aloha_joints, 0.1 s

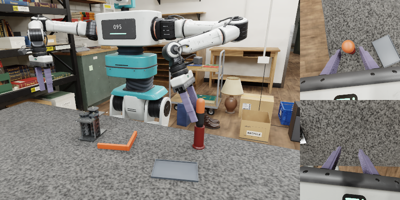R joints 110 64 -116 119 -86 79 59, 391 -290 178, 0 0 -100, -11 -99 0, 60. L joints 82 84 -98 127 63 -94 136, 323 459 133, -1 39 -92, 100 1 -1, 62. Torso joints 384. Base. Camera 1063 647 451, -84 -44 -32, -45 89 -3
[1.430, 1.466, -1.712, 2.215, 1.108, -1.647, 2.367, 0.49, 1.915, 1.118, -2.018, 2.075, -1.506, 1.385, 1.029, 0.47, 0.384, 0.000, 0.000, 0.000]

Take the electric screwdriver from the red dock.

[1.419, 1.501, -1.711, 2.186, 1.093, -1.614, 2.314, 0.42, 1.915, 1.118, -2.018, 2.075, -1.506, 1.385, 1.030, 0.47, 0.384, 0.000, 0.000, 0.000]
